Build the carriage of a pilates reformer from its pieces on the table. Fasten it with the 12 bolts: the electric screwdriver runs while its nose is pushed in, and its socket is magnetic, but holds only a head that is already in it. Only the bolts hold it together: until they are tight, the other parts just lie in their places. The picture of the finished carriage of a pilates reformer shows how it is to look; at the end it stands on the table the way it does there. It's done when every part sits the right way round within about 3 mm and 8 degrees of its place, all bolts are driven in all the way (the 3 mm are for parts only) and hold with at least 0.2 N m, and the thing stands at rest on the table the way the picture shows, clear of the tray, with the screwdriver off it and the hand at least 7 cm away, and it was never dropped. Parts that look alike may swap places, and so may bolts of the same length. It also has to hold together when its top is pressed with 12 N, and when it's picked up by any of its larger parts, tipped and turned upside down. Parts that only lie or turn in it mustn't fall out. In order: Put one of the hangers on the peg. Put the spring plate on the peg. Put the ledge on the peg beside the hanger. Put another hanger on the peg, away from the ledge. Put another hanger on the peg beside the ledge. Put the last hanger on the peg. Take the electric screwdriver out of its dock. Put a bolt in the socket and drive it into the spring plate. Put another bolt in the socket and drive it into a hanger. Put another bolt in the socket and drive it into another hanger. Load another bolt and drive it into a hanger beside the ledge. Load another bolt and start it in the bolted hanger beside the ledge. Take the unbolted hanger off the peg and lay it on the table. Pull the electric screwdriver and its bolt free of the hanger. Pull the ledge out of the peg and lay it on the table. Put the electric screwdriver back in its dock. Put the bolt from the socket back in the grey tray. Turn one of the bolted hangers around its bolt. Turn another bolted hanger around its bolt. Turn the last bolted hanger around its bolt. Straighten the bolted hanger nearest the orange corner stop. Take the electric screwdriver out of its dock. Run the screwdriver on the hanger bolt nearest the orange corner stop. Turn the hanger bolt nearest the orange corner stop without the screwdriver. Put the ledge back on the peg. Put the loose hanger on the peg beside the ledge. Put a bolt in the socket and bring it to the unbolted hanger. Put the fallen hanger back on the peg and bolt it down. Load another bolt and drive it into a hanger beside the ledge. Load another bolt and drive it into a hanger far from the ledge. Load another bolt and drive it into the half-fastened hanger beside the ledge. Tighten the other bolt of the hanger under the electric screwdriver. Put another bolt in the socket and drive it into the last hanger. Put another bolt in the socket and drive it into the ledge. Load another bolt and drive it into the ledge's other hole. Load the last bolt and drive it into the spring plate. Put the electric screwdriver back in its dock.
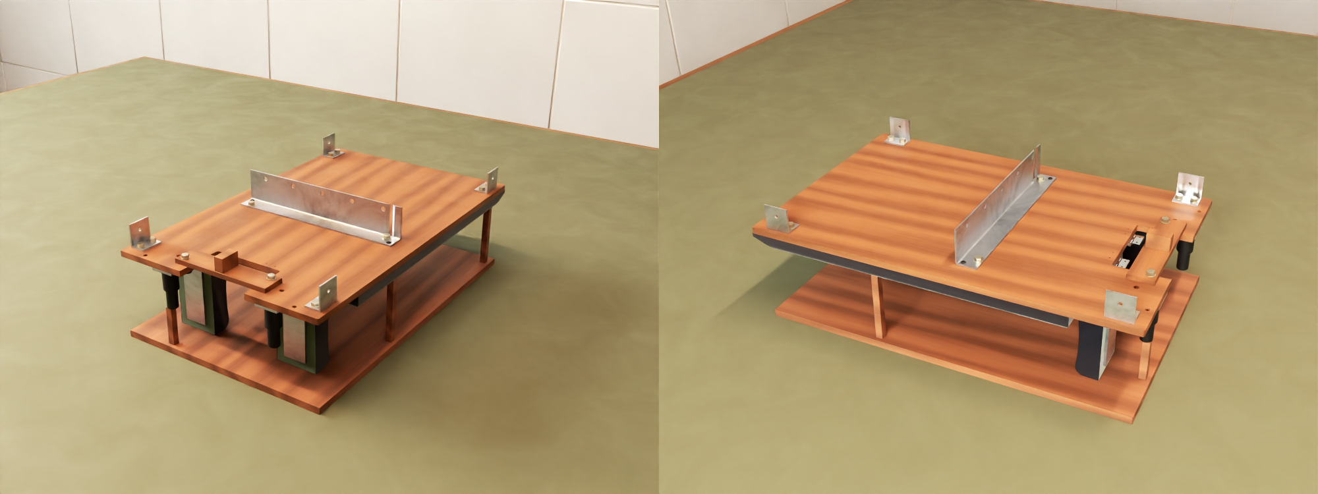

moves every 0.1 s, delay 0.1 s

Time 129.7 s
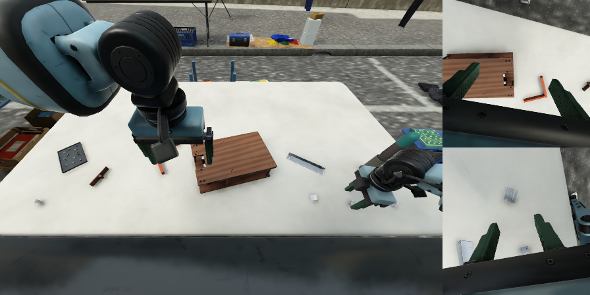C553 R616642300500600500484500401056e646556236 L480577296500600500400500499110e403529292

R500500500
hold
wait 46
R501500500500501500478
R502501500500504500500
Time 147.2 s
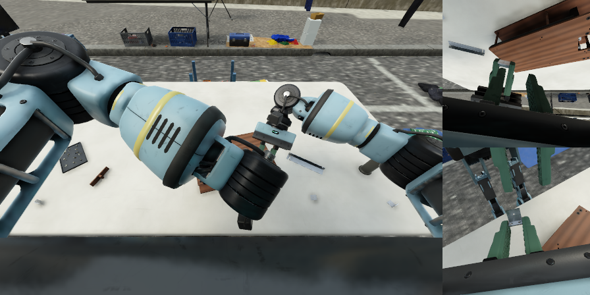C553 R527605308465562430408491538020e600570291 L522595303519580557409493540034e443532301

R491496502
R495498501
R497499500500500500500
hold
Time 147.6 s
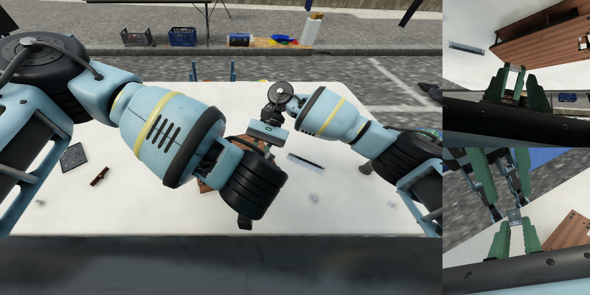C553 R524603308465561429408492539020e598570293 L522595303519580557409493540034e443532301

hold
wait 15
L500501500
L500503500
L501507503501500501500
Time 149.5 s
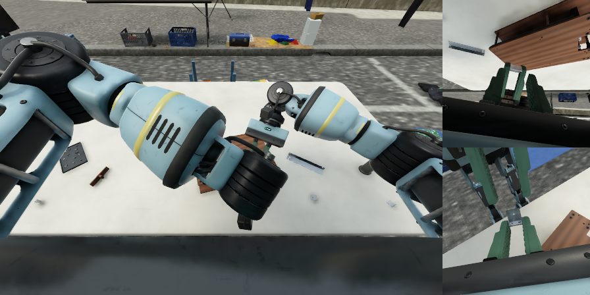C553 R524603308465561429408492539020e598570293 L522596303519580557409493540034e443533301

L502509505
L503509507
L502509507
L501507504
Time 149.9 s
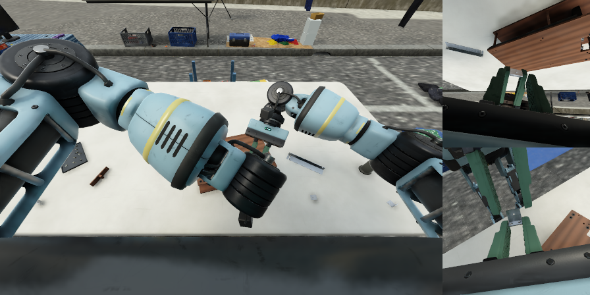C553 R524603308465561429408492539020e598570293 L523600306518580558409492540034e444535301

L501504503
hold
hold
L500500500500500500476
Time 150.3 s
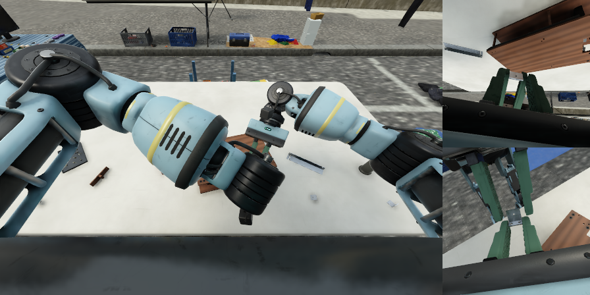C553 R524603308465561429408492539020e598570293 L523601306518579558409492540034e444536301

hold
hold
hold
hold
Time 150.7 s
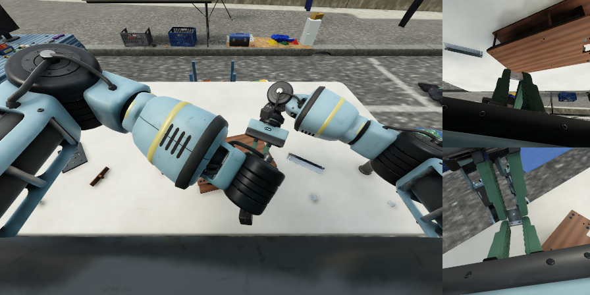C553 R524603308465561429408492539020e598570293 L523601306518579558409492540019e444536301

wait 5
R500500500500500500514
hold
hold
hold
hold
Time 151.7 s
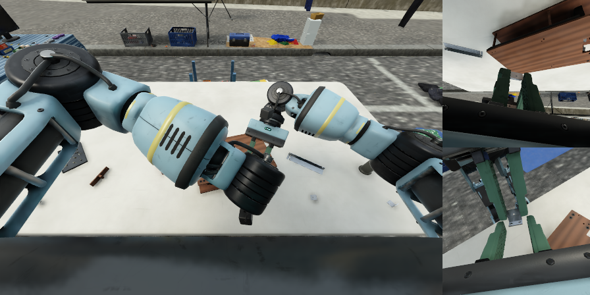C553 R524603308465561429408492539034e598570293 L523601306518579558409492540019e444536301

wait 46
R501498502 L499498498
R503496505 L498494496
R506491511 L492494496498498499500
R511487517500500500522 L483497496495496499500e483496500
R519488525504499500500 L473504499490492498500
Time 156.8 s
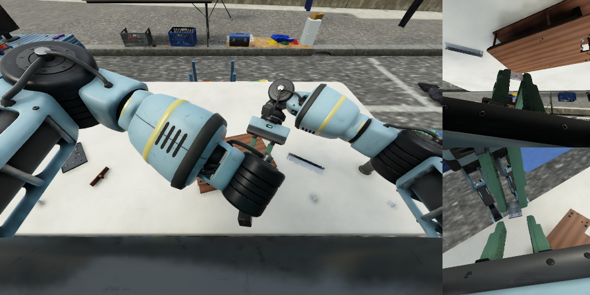C553 R527600313464561429408492539039e597567294 L519599304517581556408494538019e441535301

R529494530509496500500e503477505 L468512505485488497500
R536504529514493500500 L466520507481484497500
R540513526517492501500 L466521508479481497500e463517497
R542520522520490500500 L466520507478479499500
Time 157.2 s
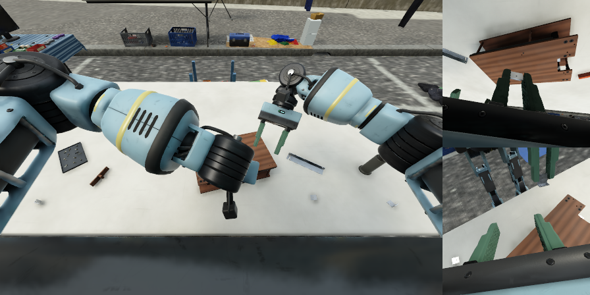C553 R539600324469571436406486531056e600560294 L507605306512591540402504520019e425541301

R542522521521489499500 L466519507479479500500
R540521521522487499500 L467520508480480502500
R540521521522486498500 L467522508482481503500
R541521521521486497500 L472523507486484503500
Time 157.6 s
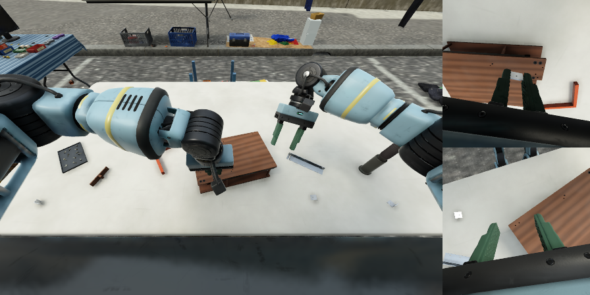C553 R556609333478587456402480509056e608559290 L492613309504599512401505488019e413548298

R541521521520486496500 L479523505491489502500
R541521522520485495500 L487519503495495502500e495507498
R541522522519485494500 L494513501
R541523521516487494500 L499506500
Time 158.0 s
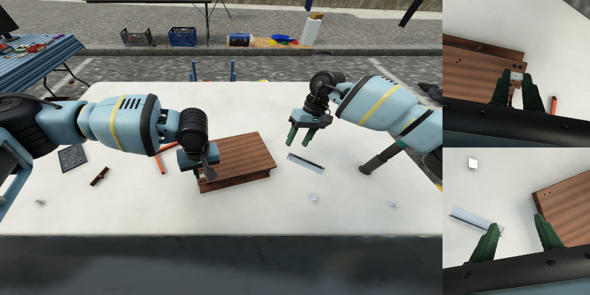C553 R574618343491598481402487482056e616559285 L484622311500600500403500474019e411552297

R539523520514489494500 L501504500
R532524517511491495500
R521525511507494497500
R511521505
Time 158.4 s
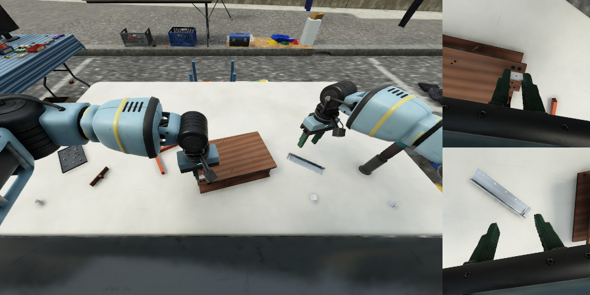C553 R589630351500600499406500465056e619562282 L484623311500600500403500474019e411552297

R504513502502500499500
R500507501501500500500
hold
R499501500
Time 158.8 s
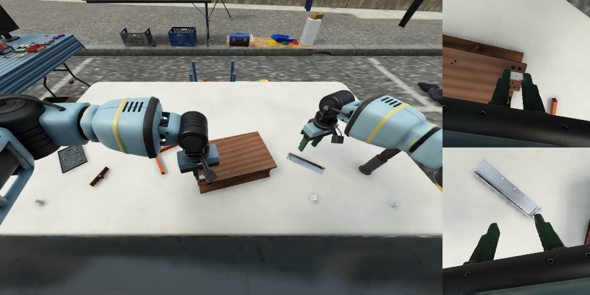C553 R591633351500600500407500464056e619564281 L484623311500600500403500474019e411552297

hold
hold
hold
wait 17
L500502500
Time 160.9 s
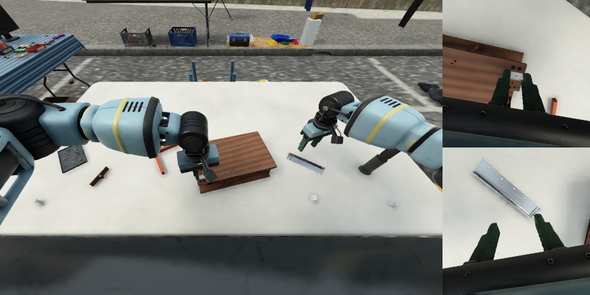C553 R590634351500600500407500464056e619564281 L485623311500600500403500474019e411552297

L499504499499500499500
L499507499498500499500
L499509499498500499500
L500511499498500499500
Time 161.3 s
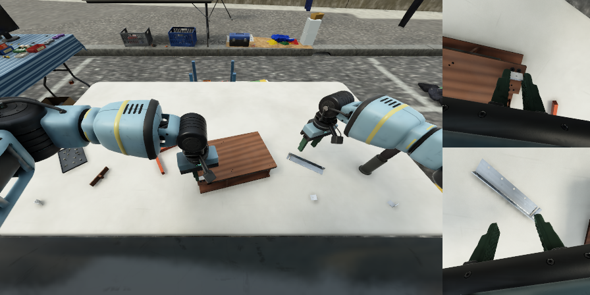C553 R590634351500600500407500464056e619564281 L484626311501600498403500474019e410554296

L500511500498500499500
L500508500
L500504500
L500502500
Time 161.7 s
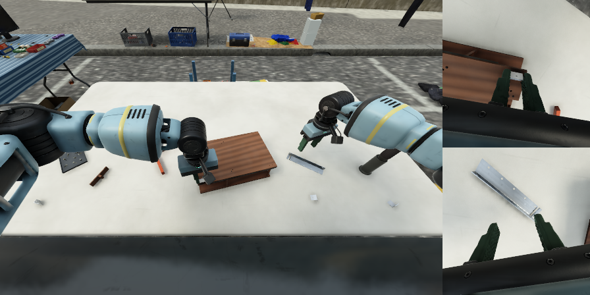C553 R590633351500600500407500464056e619564281 L484630311502600496403501474019e410557296

hold
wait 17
L500501500
L500502500
L500502500
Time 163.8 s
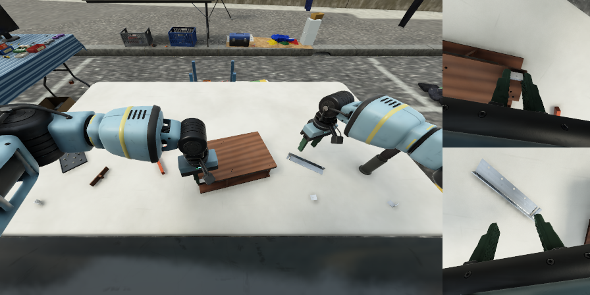C553 R590634351500600500407500464056e619564281 L484630311502600496403501474019e410557296

hold
L500501500
hold
L500501500
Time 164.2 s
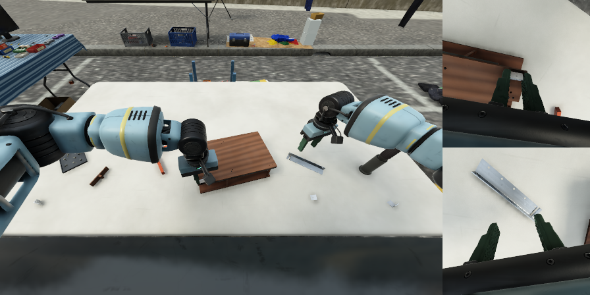C553 R590634351500600500407500464056e619564281 L484631311502600496403501474019e410557296

L500501500
L500501500
L500502500
hold
L500500500
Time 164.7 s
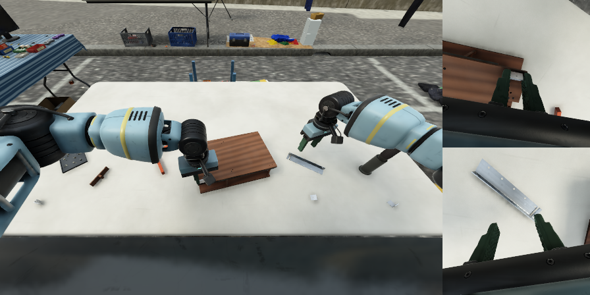C553 R590634351500600500407500464056e619564281 L484631311502600496403501474019e411558296

hold
hold
hold
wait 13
L500500500500500500515
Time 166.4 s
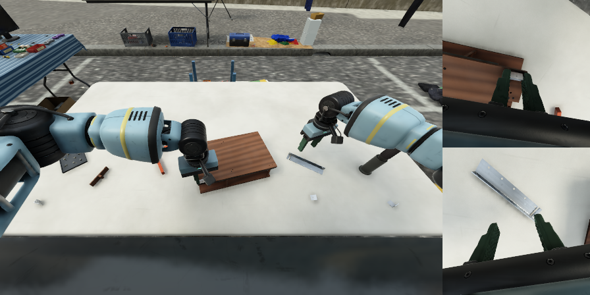C553 R590634351500600500407500464056e619564281 L484631311502600496403501474021e410557296

hold
hold
hold
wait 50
R500500500500499500460 L500499500
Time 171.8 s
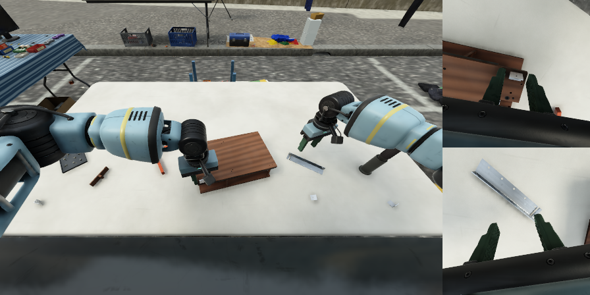C553 R590634351500600500407500464056e619564281 L484631311502600496403501474034e410557296

R502502498500496500460 L500495501
R504504496500492500466 L499489501
R506506494500484500500 L496481500
R506507493500477500500 L491476499
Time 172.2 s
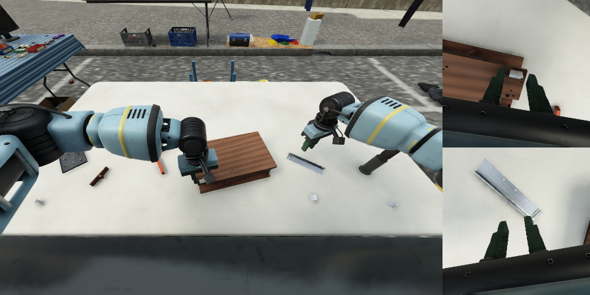C553 R592635350500600500412500452014e620564280 L484626311502600496403501474034e409555296

R507509492500471500500 L478476497500502500500
R507512492500469500500 L466480495500504500500
R506514493500472500500 L457486494501506500500e460487480
R504514495500479500500 L453491492501506500500
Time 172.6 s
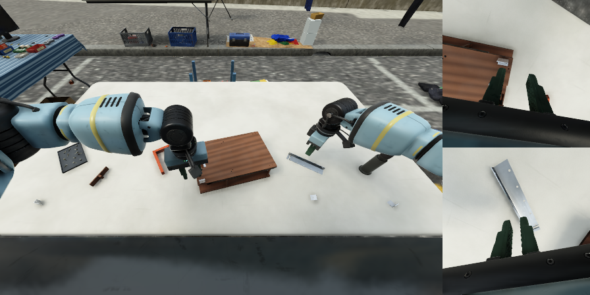C553 R594639347500600500436500423014e622566277 L473618309502600497402501478034e396550290

R502512497500489500500 L451493492501507500500
R501510499 L451494492501507501500
R500506500 L451493493501507501500
L453493493501507501500e466492465
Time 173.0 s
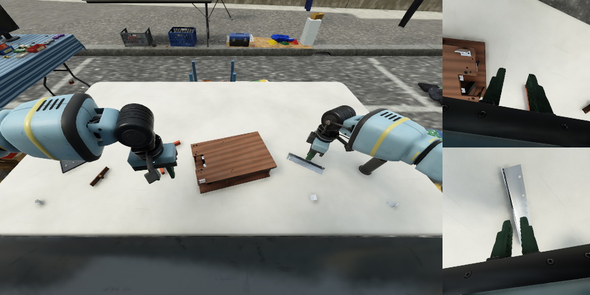C553 R595644346500600500448500415014e622567277 L452615306501600499401501488034e379548276

L454493492500506501500
R500500500 L458494492500505501500
L465495494500504501500
L473496496
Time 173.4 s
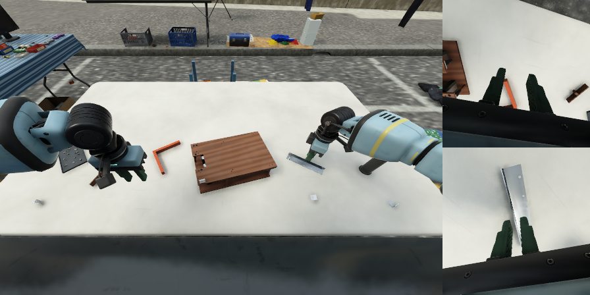C553 R595644346500600500448500415014e622567277 L433612302501600500400501497034e367546261

L483498498500501500500
L491499499
L496499500
L498499500
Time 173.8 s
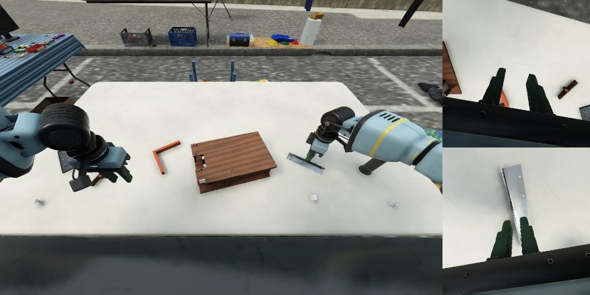C553 R595644346500600500448500415014e622567277 L426611301501600500400501499034e365546256

L499500500
hold
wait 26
R500501501
R501502502
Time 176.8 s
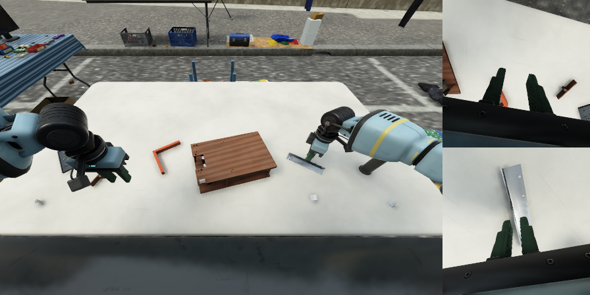C553 R595644346500600500448500415014e622567277 L426611301501600500400501499034e364546256

R501505502
R502508501500501500500
R501512500
R501513500
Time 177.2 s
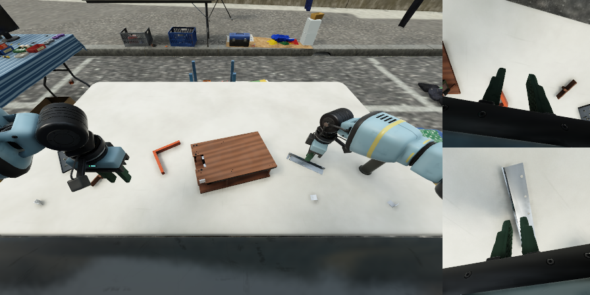C553 R596648347500600500447500415014e620569278 L426611301501600500400500499034e364546256

R500512500
R499510501
R500507500
R500504500
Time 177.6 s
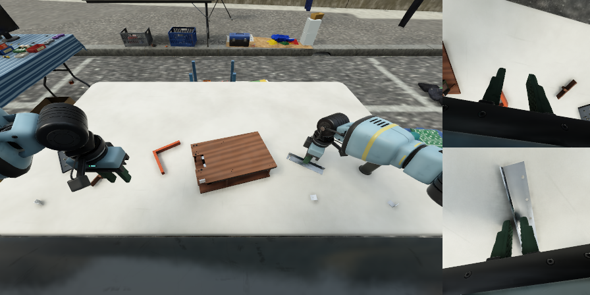C553 R596652347500600500447500415014e619571278 L426611301501600500400501499034e364546256

hold
R500501500
R500500500500500500486
hold
hold
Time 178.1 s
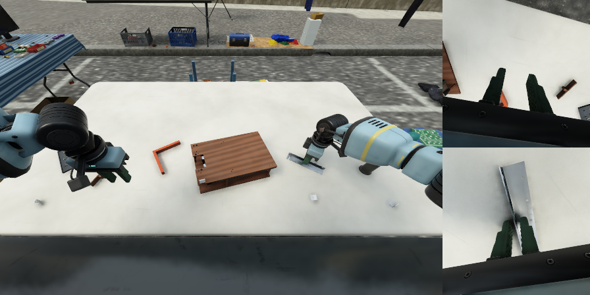C553 R596652347500600500447500415001e619571278 L426611301501600500400501499034e364546256

hold
hold
hold
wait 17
R500499500 L501500500500501500482
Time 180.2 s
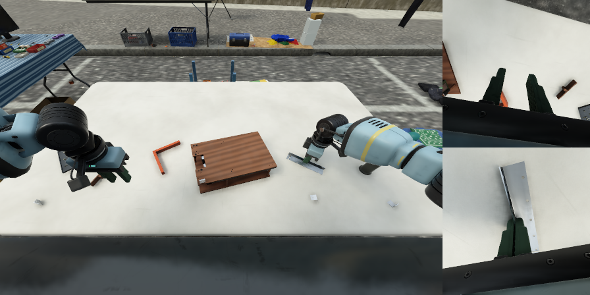C553 R596652347500600500447500415001e619571278 L426611301501600500400501499034e364546256

R501495500 L505499502500501499500
R500488500 L511499504499502498500
R497480499500502500500 L521498508497504495500
R491474497501505500500 L531497511495506491500e513498522
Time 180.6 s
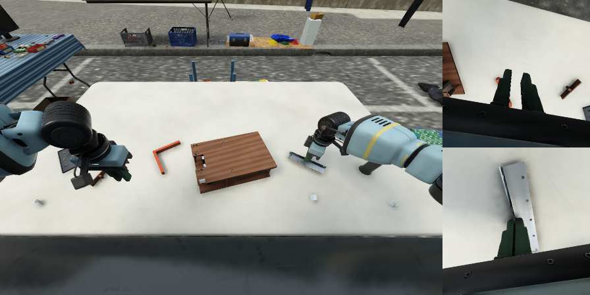C553 R595648347500600500446500416001e620569278 L431610303504600498400504502016e367546260

R480470494502510501500 L540496514493508487500
R471471491503516502500 L545496514492510483500
R465475490503520503500 L548495514492511480500
R463478490504523503500 L548494515492512478500
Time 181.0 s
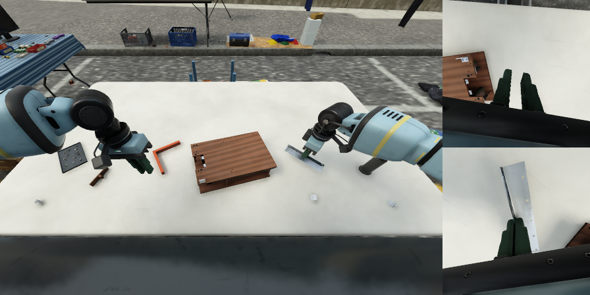C553 R584636343498600505429502429001e624565276 L450609309526595485405528514016e374548271

R462479490504524504500e501494501 L548494515493512476500
R463479490503525505500 L547494514493512475500
R464479490503527506500 L546493514494511474500e524520520
R465480490503527506500 L546492515495510474500
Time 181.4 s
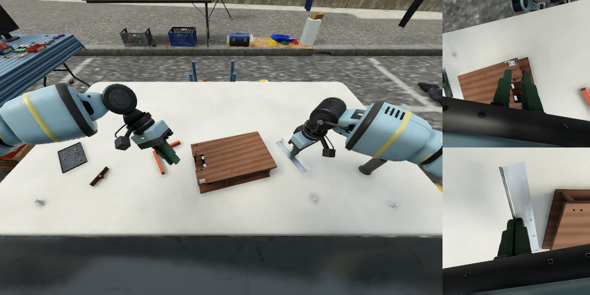C553 R568627339495599512408500460001e624563276 L470606316554578468426562525016e384556281

R465479490503527506500 L546491515497509474500
R464478490503527507500 L546491515497509474500
R465479489503527507500 L546491516498507475500
R465479490503526508500 L547492515498506476500e541525514
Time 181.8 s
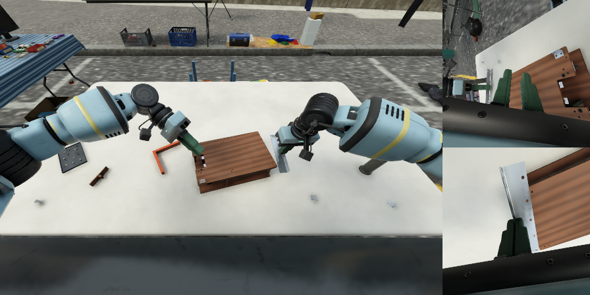C553 R553617334492598520400492499001e621564279 L490602323574551456458586529016e399567288

R464479489502525508500 L548493513499504478500
R463479489502524508500 L546495510499503482500
R463480489501522508500e482499515 L540500503499502487500
R465480490501519507500 L531503497500501493500
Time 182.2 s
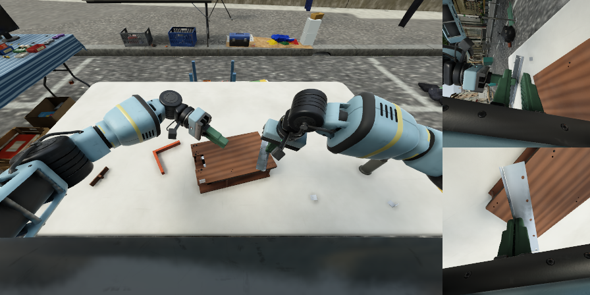C553 R538608329488596527408479533001e615564284 L509600327582528451485594529016e417576293

R470482491501514505500 L518503495
R476486493501510504500 L509502496
R485491495500506503500 L504501497
R492495498500503502500 L502501498
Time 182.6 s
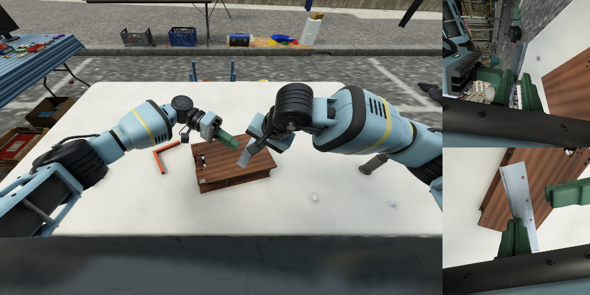C553 R527602326487594530416473548001e608564289 L515601325583527451487595530016e420578293

R497498499
R498499499
hold
hold
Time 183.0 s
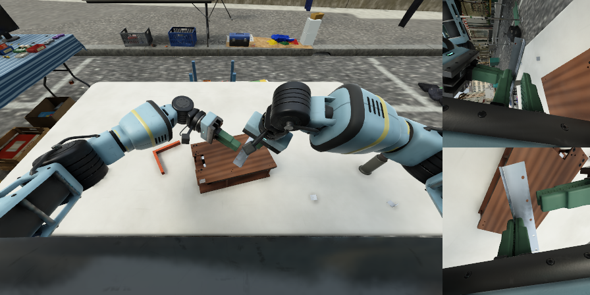C553 R526602326486594530417473548001e607564290 L515601325583527451487595530016e420578293

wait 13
L501500500
L502501499
L503502498
L505503496501500500500
L508503495e500498501
